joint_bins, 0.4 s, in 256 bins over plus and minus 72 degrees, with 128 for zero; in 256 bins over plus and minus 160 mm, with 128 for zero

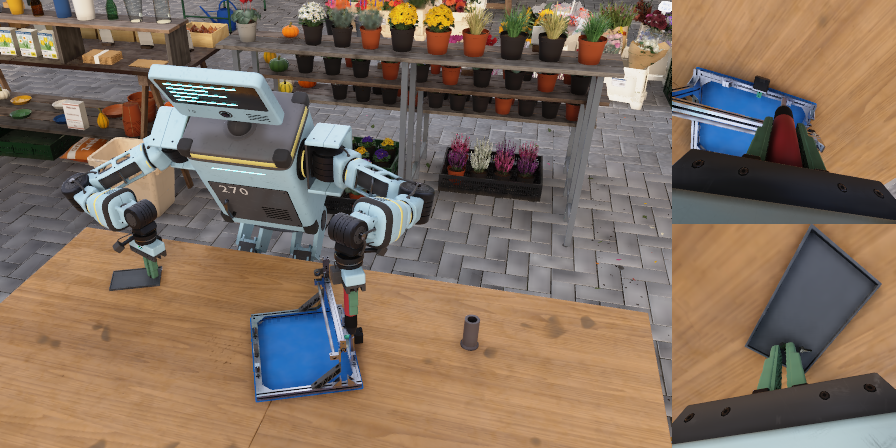R joints 81 57 -65 136 -112 98 93, 355 -232 19, -1 0 -100, -35 -94 1, 8. L joints 118 64 -74 90 86 -102 -35, 538 444 178, 4 4 -100, 86 50 6, 31. Torso joints 346. Base. Camera 1747 778 1190, -81 -25 -53, -28 96 -2

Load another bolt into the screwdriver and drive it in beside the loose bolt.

129 126 128 123 128 128 125 0 128 128 128 128 128 128 128 0 128 128 128 128
